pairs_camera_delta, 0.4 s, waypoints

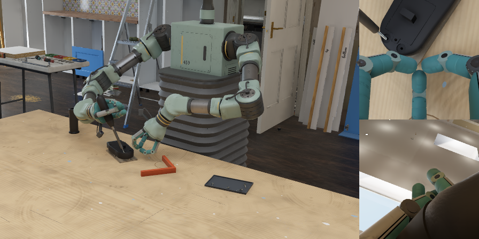R -225 -34 1708, 64 -2 -76, 68 -44 59, 25, tips 0 27 135, 13 13 155, -14 7 155. L -160 116 1835, -61 71 35, 4 -41 91, 7, tips 0 12 133, 10 -6 133, -10 -6 133. Base. Camera 689, 3 -96 -29

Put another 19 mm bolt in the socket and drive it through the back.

R: position x=+49 y=+5 z=+1 rotation rx=+0.6 ry=-4.3 rz=+14.4 grip=+4 thumb thumb_x=+2 thumb_y=+9 thumb_z=-8 index index_x=+1 index_y=-3 index_z=+0 middle middle_x=+0 middle_y=-4 middle_z=-1 | L: position x=+0 y=+0 z=+0 thumb thumb_x=+0 thumb_y=+0 thumb_z=+0 index index_x=+0 index_y=+0 index_z=+0 middle middle_x=+0 middle_y=+0 middle_z=+0 | base forward=+0 left=+0 turn_left=+0.0
